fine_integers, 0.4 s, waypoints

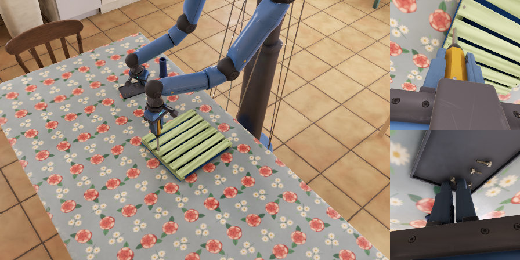R 379 -365 19, -31 -21 -93, 55 -84 0, 10. L 580 105 194, 0 0 -100, -95 -30 0, 29. Base. Camera 1132 1090 1414, -41 -54 -74, -81 59 2
37892,-36484,1939,28545,8524,-5578,970,57959,10533,19431,-25283,18617,-50,2864,0,0,0

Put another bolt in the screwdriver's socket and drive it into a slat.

37917,-36499,1748,28544,8529,-5562,0,58074,10475,19175,-25288,18631,20,31,-4,4,0
